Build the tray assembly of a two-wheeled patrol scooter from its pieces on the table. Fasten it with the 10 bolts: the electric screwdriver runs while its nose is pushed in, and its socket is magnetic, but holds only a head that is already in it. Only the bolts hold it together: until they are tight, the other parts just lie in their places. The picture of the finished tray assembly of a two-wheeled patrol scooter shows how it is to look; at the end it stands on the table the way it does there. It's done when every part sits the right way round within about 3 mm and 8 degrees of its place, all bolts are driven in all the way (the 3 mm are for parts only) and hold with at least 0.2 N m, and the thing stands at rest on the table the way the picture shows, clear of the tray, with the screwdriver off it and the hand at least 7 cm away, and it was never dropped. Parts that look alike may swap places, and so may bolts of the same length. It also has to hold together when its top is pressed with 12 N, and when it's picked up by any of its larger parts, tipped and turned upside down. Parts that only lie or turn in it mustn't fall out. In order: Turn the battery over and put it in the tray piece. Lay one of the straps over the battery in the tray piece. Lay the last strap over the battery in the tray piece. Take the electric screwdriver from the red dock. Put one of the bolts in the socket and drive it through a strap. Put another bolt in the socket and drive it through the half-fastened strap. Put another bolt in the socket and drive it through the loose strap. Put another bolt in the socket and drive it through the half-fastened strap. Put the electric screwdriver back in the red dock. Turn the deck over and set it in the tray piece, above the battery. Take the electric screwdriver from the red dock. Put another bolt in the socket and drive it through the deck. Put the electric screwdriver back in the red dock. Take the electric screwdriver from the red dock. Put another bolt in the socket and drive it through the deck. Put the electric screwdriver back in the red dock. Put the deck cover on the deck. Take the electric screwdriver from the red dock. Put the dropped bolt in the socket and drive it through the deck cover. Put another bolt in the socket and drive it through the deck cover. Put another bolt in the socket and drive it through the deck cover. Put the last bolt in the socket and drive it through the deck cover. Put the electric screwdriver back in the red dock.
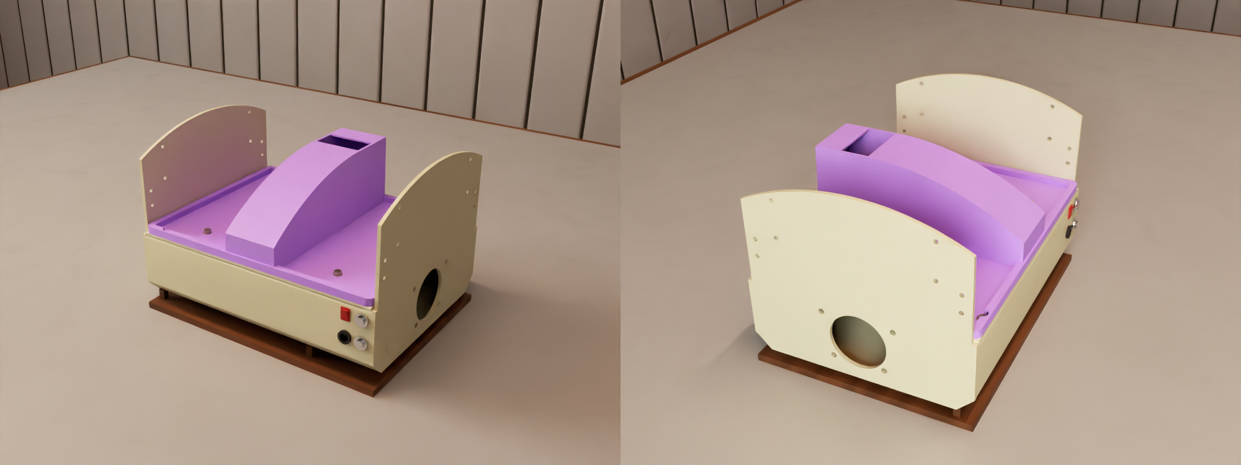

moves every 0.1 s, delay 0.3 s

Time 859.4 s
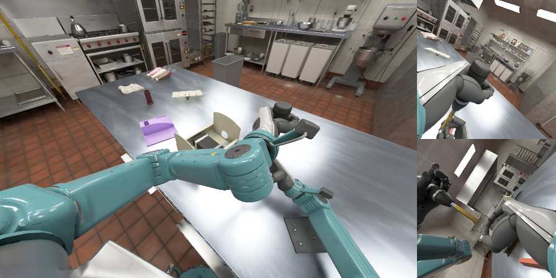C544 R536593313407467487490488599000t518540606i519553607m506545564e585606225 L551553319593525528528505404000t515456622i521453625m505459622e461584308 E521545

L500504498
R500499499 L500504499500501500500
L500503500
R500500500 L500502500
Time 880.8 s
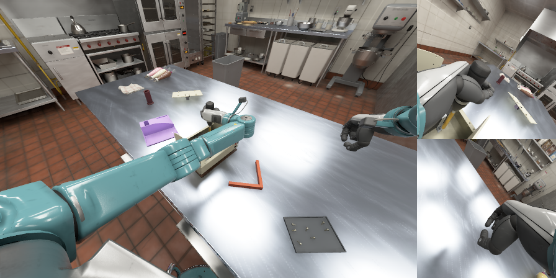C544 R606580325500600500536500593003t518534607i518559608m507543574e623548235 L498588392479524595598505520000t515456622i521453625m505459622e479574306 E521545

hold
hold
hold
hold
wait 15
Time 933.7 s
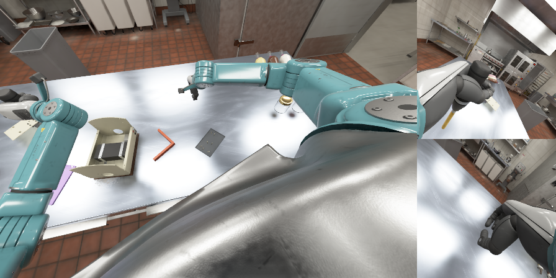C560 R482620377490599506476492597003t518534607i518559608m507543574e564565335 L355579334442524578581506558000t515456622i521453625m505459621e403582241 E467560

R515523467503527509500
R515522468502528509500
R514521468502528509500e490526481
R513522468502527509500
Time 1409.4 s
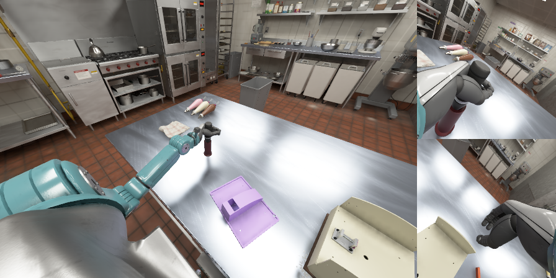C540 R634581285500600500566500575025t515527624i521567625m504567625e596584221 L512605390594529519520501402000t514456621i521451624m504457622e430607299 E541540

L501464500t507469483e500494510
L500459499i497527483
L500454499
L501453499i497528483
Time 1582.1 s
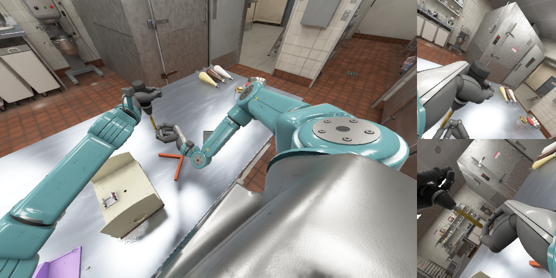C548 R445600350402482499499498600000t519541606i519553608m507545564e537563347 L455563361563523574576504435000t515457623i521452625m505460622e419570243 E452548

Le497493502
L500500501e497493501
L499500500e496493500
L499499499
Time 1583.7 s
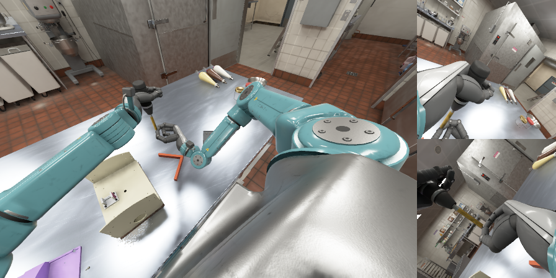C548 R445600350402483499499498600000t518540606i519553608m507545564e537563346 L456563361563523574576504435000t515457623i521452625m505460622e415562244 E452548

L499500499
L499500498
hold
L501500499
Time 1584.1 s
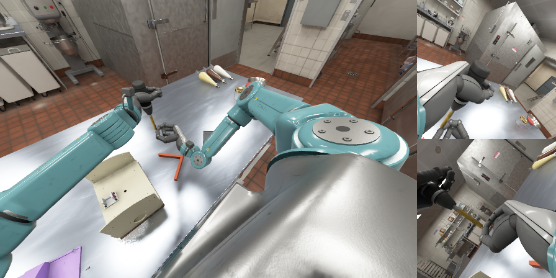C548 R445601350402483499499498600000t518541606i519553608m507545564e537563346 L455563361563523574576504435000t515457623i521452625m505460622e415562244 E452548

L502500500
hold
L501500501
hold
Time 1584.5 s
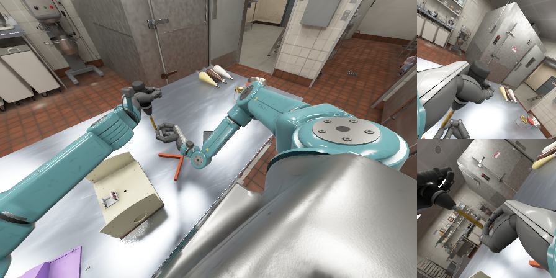C548 R445601350402483499499498600000t518541606i519553608m507545564e537563347 L455564361563523574576504435000t515457623i521452625m505460622e414562244 E452548

L500498500
L500495500
L500492501e498491502
L500491501
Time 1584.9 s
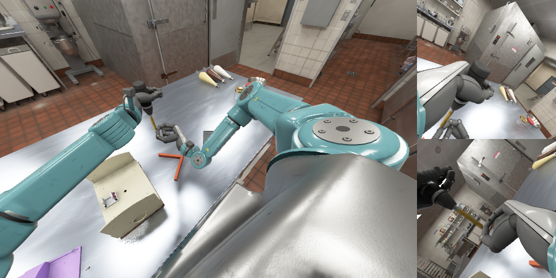C548 R445601350402482499499498600000t518541606i519553608m507545564e537563346 L456564361563523574576504435000t515457623i521452625m505460622e415562244 E452548

L499491501
L498490502
L498492502
L499495501
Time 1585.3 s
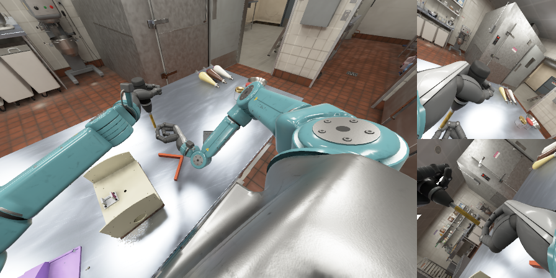C548 R445600350402482499499498600000t518541606i519553608m507545564e537563346 L456561362563523574576504435000t515457623i521452625m505460622e414559245 E452548

hold
hold
L500500500
hold
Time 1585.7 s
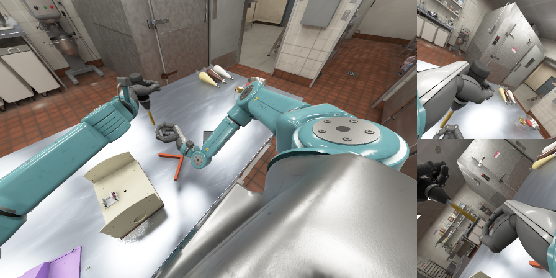C548 R445600350402482499499498600000t518541606i519553608m507545564e537563347 L455558362563523574576504435000t515457623i521452625m505460622e414557245 E452548

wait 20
Rt501503498
hold
hold
hold
hold
hold
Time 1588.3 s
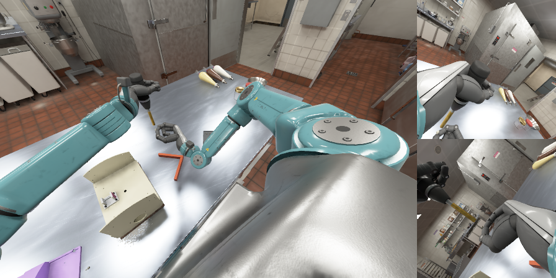C548 R445600350402482499499498600000t518540606i519553608m507545564e537563347 L455558362563523574576504435000t515457623i521452625m505460622e414557245 E452548

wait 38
Ri501497498
R500500499500500501500
R500500499500500504500
R500500499500500506500
R500500499500500507500
R500500499500500507500
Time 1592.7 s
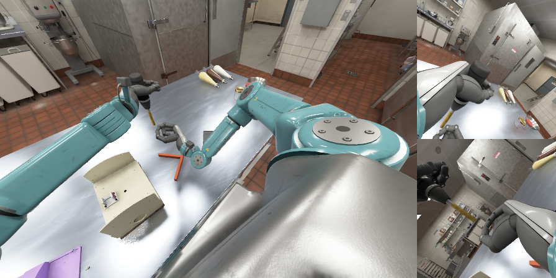C548 R445600350402482499499498600000t519540606i519553607m507545564e537564346 L455558362563523574576504435000t515457623i521452625m505460622e414557245 E452548

R499500499500500507500
R499501499500500507500
R500501500500500506500
R500501499500500505500
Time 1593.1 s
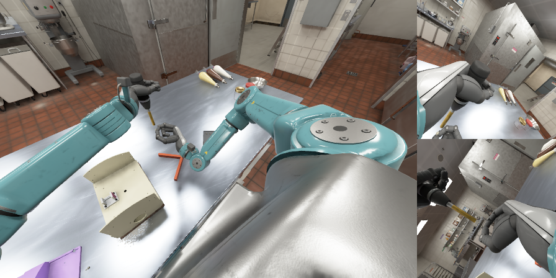C548 R445600350403474498499498600000t519540606i520553607m507545564e535567345 L455558362563523574576504435000t515457623i521452625m505460622e414557245 E452548

hold
hold
hold
hold
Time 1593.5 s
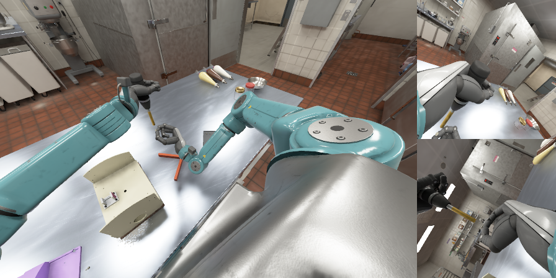C548 R445600350406465498499498600000t519540606i520553607m507545564e532570344 L455558362563523574576504435000t515457623i521452625m505460622e414557245 E452548

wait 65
R500499500500500498500
R500499500500500496500
R501499500499500495500
R501499499499500494500
R501500499499500493500
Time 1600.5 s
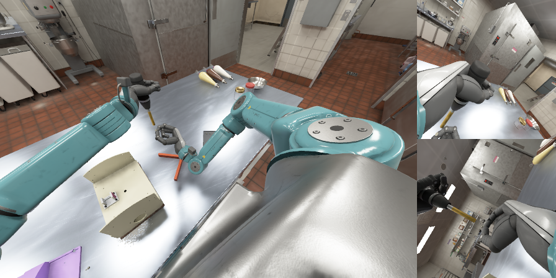C548 R445600350407465498499498600000t519540606i520553607m507545564e533570344 L455558362563523574576504435000t515457623i521452625m505460622e414557245 E452548

R501500500499500494500
R500499501499500494500
R500500501499500494500
hold
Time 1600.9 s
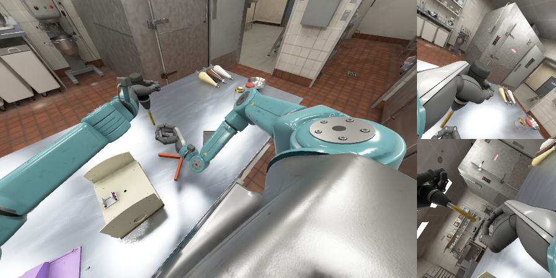C548 R445600349404473499499499600000t519540606i520553607m507545564e535567345 L455558362563523574576504435000t515457623i521452625m505460622e414557245 E452548

hold
hold
hold
hold
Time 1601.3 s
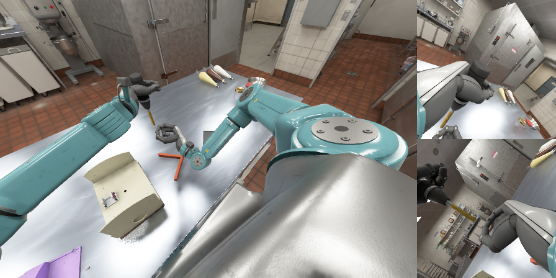C548 R445600350402480499499501600000t519540606i520553607m507545564e537565346 L455558362563523574576504435000t515457623i521452625m505460622e414557245 E452548

hold
R500499499500500499500
hold
R500500500500500500500
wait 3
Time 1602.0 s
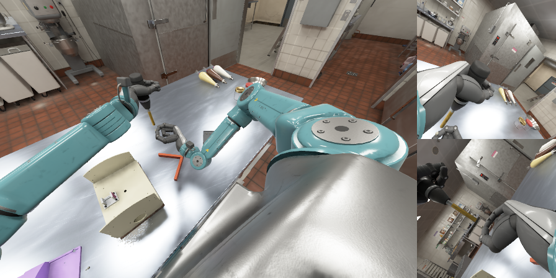C548 R445600350402481499499501600000t519540606i520553607m507545564e537564346 L455558362563523574576504435000t515457623i521452625m505460622e414557245 E452548

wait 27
Rt501504498
hold
hold
hold
hold
hold
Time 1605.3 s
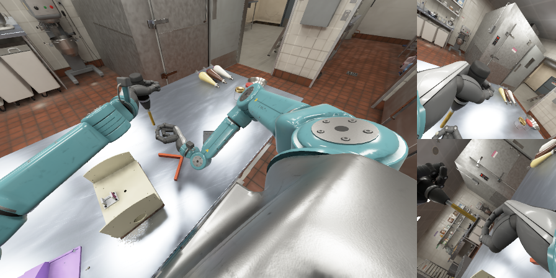C548 R445600350402480499499501600000t519540606i520553607m507545564e537564346 L455558362563523574576504435000t515457623i521452625m505460622e414557245 E452548

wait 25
L501501499
L501505497
L501508495
L500507495
L500505497
R500499500 L499505499
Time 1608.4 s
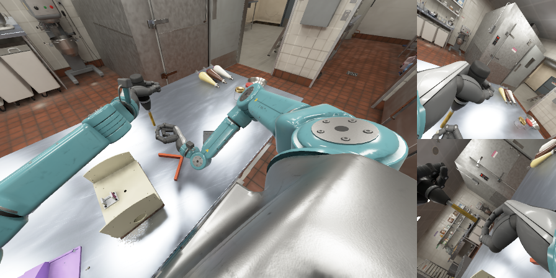C548 R445600350402480499499501600000t519540606i520553607m507545564e537564346 L455559362563523574576504435000t515457623i521452625m505460622e414558245 E452548

L500504500
L500503500
L500501500
L499500500
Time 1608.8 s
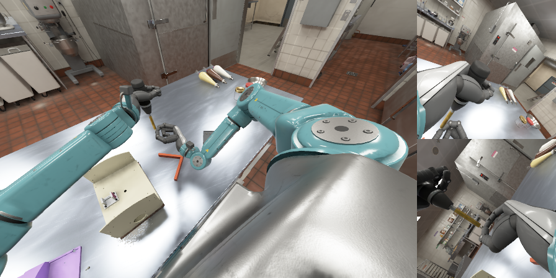C548 R445600350402480499499501600000t519540606i520553607m507545564e537564346 L455562361563523574576504435000t515457623i521452625m505460622e414561244 E452548

Le499496500
L500500499
hold
L501500499
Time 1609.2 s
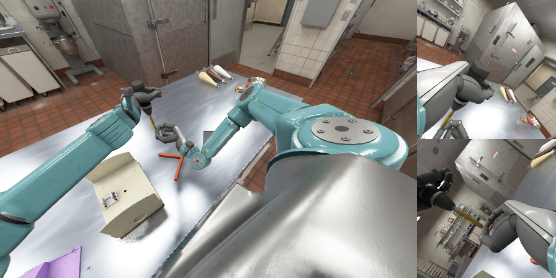C548 R445600350402480499499501600000t519540606i520553607m507545564e537564346 L455563361563523574576504435000t515457623i521452625m505460622e414562243 E452548

L501499500
L501500501
hold
L500500501499499501500
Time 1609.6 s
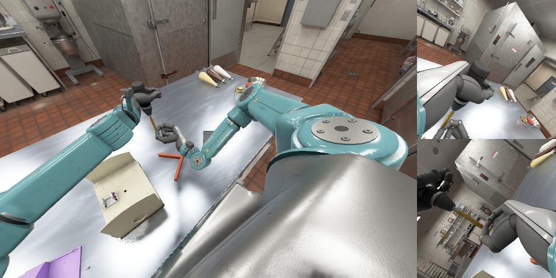C548 R445600350402480499499501600000t519540606i520553607m507545564e537564346 L455564360563523574576504435000t515457623i521452625m505460622e414562243 E452548

hold
L499499500
L499499499
L499499498
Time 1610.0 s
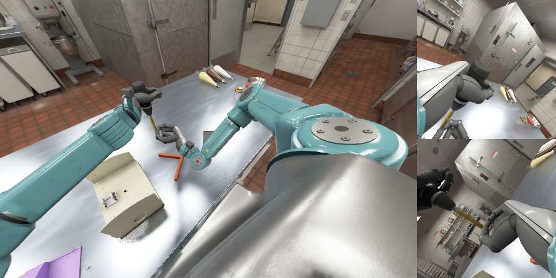C548 R445600350402480499499501600000t519540606i520553607m507545564e537564346 L455564361562523575576504435000t515457623i521452625m505460622e415562244 E452548

L500499498
L501499499
hold
Ri500498499 L502500500
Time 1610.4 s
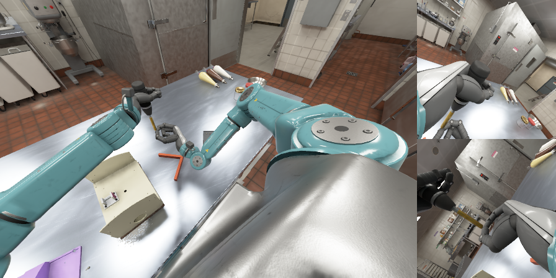C548 R445600350402480499499501600000t519540606i520553607m507545564e537564346 L455564361562523575576504436000t515457623i521452625m505460622e414562244 E452548

L502500500
L501500501
hold
L499500500
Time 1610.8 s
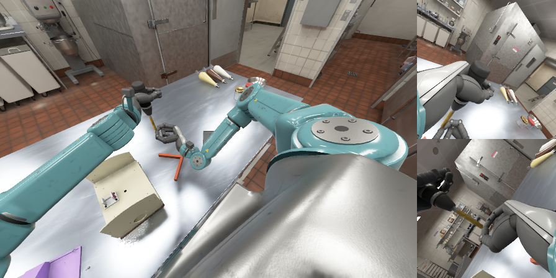C548 R445600350402480499499501600000t519540606i519553607m507545564e537564346 L455564361562523575576504435000t515457623i521452625m505460622e414562244 E452548

hold
L498500499
hold
L500500499
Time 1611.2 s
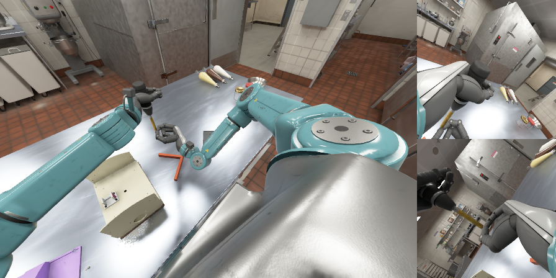C548 R445600350402480499499501600000t519541606i519553607m507545564e537564346 L455564361562523575576504436000t515457623i521452625m505460622e415562244 E452548

hold
L501500499
L501500500
hold
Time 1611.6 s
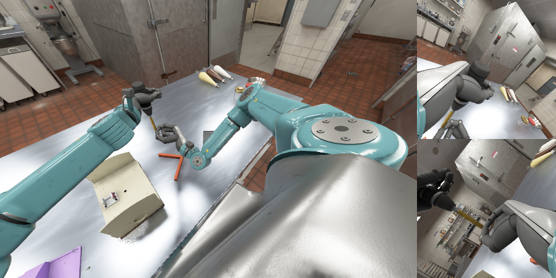C548 R445600350402480499499501600000t519541606i519553607m507545564e537564346 L455564361562523575576504435000t515457623i521452625m505460622e414562244 E452548

L501499501
hold
L500498500
L499495499
L499492499e496493500
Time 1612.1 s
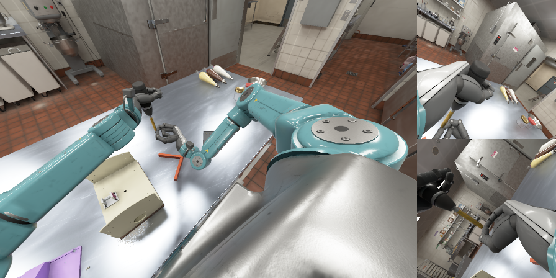C548 R445600350402480499499501600000t519541606i519553607m507545564e537565346 L455564361562524575576504436000t515457623i521452625m505460622e415562244 E452548

L500490500
L500491501
R501500500t498502499i500497499 L499491502
L498493502
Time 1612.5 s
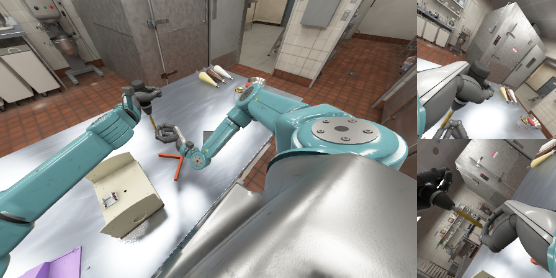C548 R445600350402480499499501600000t519541606i519553607m507545564e537564346 L455562361562523575576504435000t515457623i521452625m505460622e414561244 E452548

R500500500t499502499 L501501499
Rt500503498
hold
hold
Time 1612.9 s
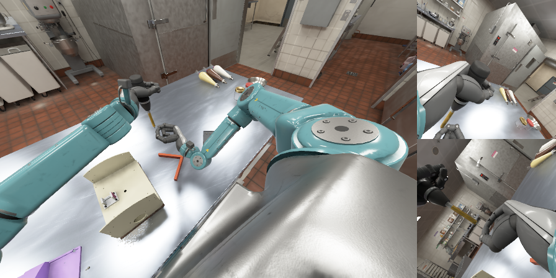C548 R445600350402480499499501600000t518542606i519552607m507545564e537564346 L455559361562523575576504436000t515457623i521452625m505460622e414558245 E452548

hold
hold
hold
hold
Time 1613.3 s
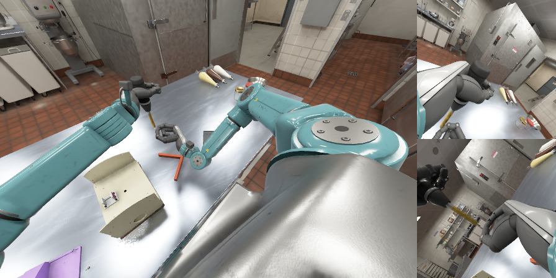C548 R445600350402480499499501600000t518542606i519552607m507544564e537564346 L455560361562523575576504436000t515457623i521452625m505460622e414559244 E452548

hold
hold
hold
hold
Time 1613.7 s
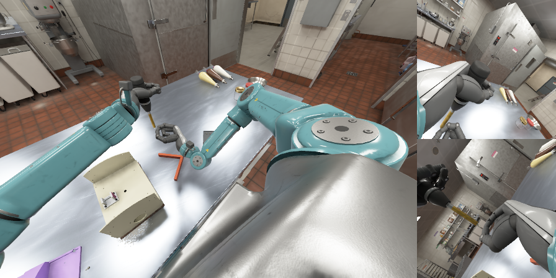C548 R445600350402480499499501600000t518542606i519552607m507544564e537564346 L455560361562523575576504436000t515457623i521452625m505460622e414559244 E452548

hold
hold
hold
hold
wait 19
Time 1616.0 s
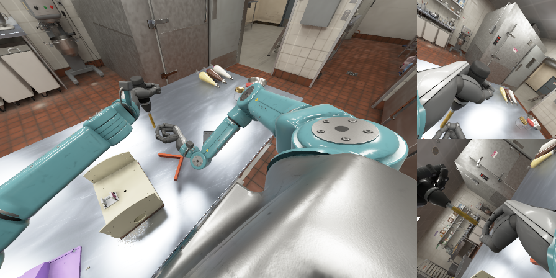C548 R445600350402480499499501600000t518542606i519552607m507544564e537564346 L455560361562523575576504436000t515457623i521452625m505460622e414559244 E452548

hold
hold
hold
hold
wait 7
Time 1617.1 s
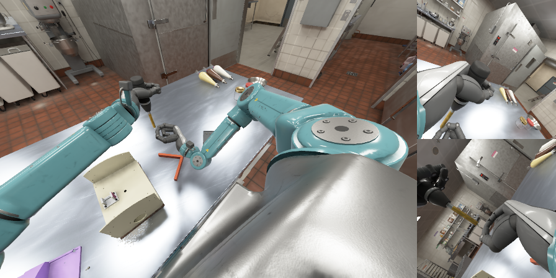C548 R445600350402480499499501600000t518542606i519552607m507544564e537564346 L455560361562523575576504436000t515457623i521452624m505460622e414559244 E452548

hold
hold
hold
hold
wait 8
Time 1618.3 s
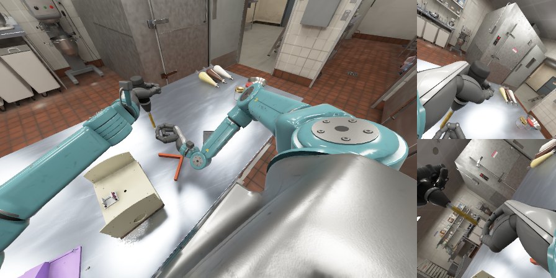C548 R445600350402480499499501600000t518542606i519552607m507544564e537564346 L455560361562523575576504436000t515457623i521452624m505460622e414559244 E452548

hold
hold
hold
hold
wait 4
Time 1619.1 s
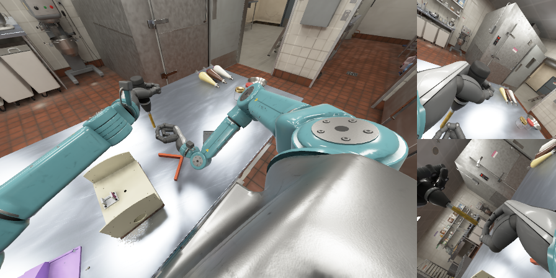C548 R445600350402480499499501600000t518542606i519552607m507544564e537564346 L455560361562523575576504436000t515457623i521452624m505460622e414559244 E452548

hold
hold
hold
hold
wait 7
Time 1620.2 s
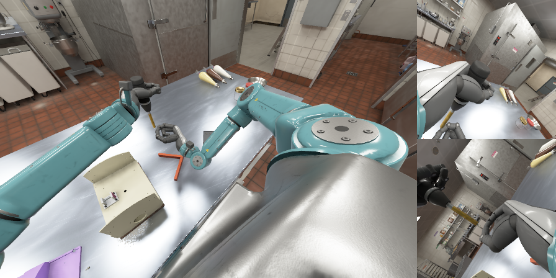C548 R445600350402480499499501600000t518542606i519552607m507544564e537564346 L455560361562523575576504436000t515457623i521452624m505460622e414559244 E452548

hold
hold
hold
hold
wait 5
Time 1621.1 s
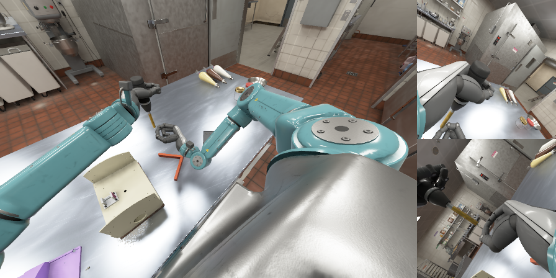C548 R445600350402480499499501600000t518542606i519552607m507544564e537564346 L455560361562523575576504436000t515457623i521452624m505460622e414559244 E452548

hold
hold
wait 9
R501500499 L500500499
R508502495t500501499i500500499m500500502 L501502490500504500500e490497493
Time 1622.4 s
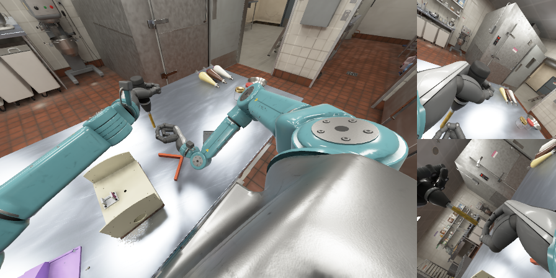C548 R445600350402480499499501600000t518542606i519552607m507544564e537564346 L455560361562523575576504436000t515457623i521452624m505460622e414559244 E452548

R517504491t499496500i499504501m500499505 L502504480500508500500
R519497490500503497500t499493501i499507501m500499508 L504505468499512501500e474496477
R518487493500507493500i499507501 L505507459499515501500e470495471
R522481499498513488500t500496500m500500505 L504509454500516500500e469494467
R529481505496518483500 L504511452500517500500
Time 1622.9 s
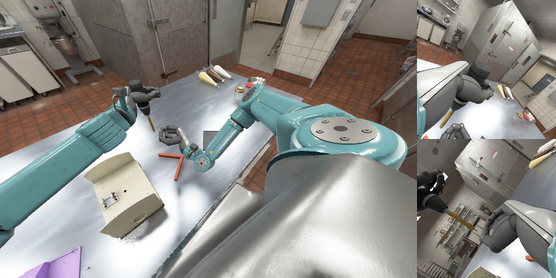C548 R450601347402481500500501600000t518540606i519554607m507544568e539565346 L456561355568523570571504430000t515457623i521452624m505460622e410559241 E452548

R538487508495519481500 L506510451499518500500
R544494510494519481500 L507509451499518500500
R545500512493520481500 L507510452499517501500
R542505513492520482500 L507510452500517501500
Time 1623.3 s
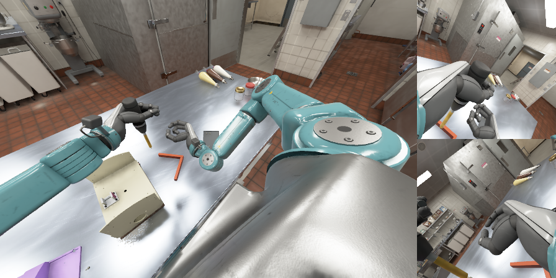C548 R461594348402502521521503598002t517535606i518560608m507543574e548559347 L459565335582523553553504416000t515457623i521452624m505460622e398558228 E452548

R536513512491520483500 L506512455500517500500
R531521511489520483500e494499502 L504516461499515500500
R525530509487520484500 L502525474499511500500
R520536509485520486500 L500534487
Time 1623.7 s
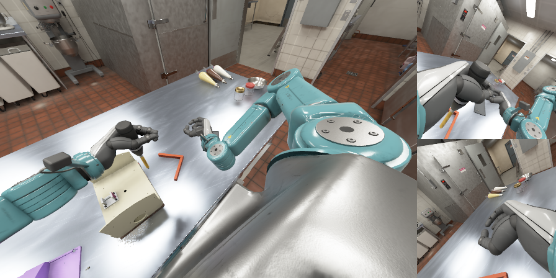C548 R480596354416531545549504587002t517535606i518560608m507543574e559554347 L462570313592523532532504405000t515457623i521452624m505460622e390554215 E452548

R518541509484521487500 L499539496500502501500
R518543509484521487500e481507501 L500538499500501501500
R517545508484520487500e476502502 L500532499
R516546507484519487500e474501502 L500524499
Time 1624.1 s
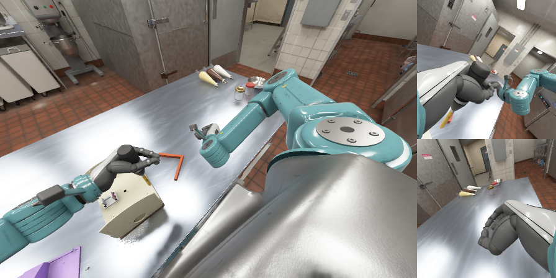C548 R491610358442558557573506568002t517535606i518560608m507543574e556554347 L463581303595522520520503402000t515457623i521452624m505460622e388555209 E452548

R516543505485518488500 L499513499
R515538504486516489500 L499504500
R510531503491510493500
R505524501496504497500
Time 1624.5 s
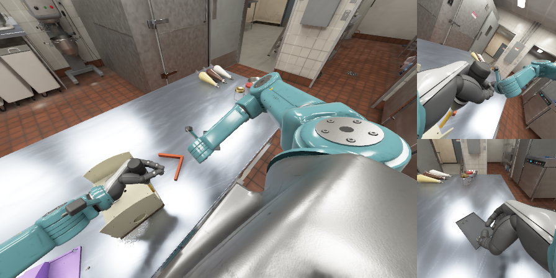C548 R499631362471579554590504543002t517535606i518560608m507543574e546557348 L462594303596522519519504402000t515457623i521452624m505460622e391565209 E452548

R502514500 L500499500500500501500
R501505500500500500500
hold
hold
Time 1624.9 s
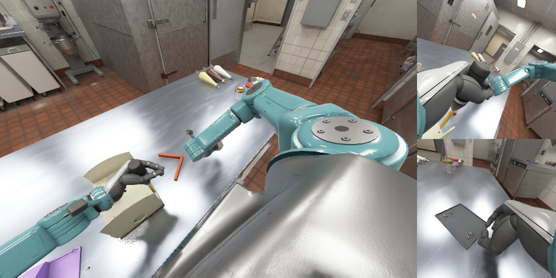C548 R504644362485587547595500531002t517535606i518560608m507543574e541562347 L462595303595523519519504402000t515457623i521452624m505460622e391565209 E452548

hold
hold
hold
E508501
